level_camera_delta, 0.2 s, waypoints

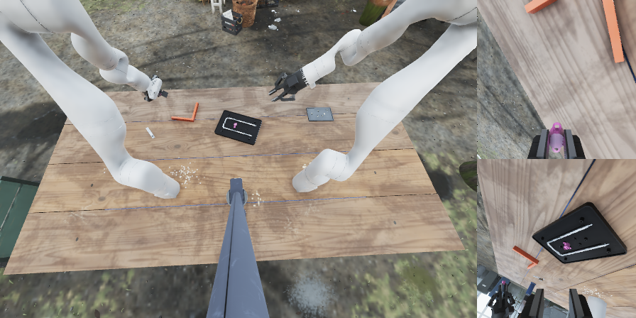R 171 587 551, -74 67 -4, 38 37 -85, 25. L -419 643 622, -5 87 49, -42 43 -80, 14. Camera 800, 0 93 36, 100 0 0

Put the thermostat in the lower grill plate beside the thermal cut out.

R465492504499500529500 L542488492501506475486
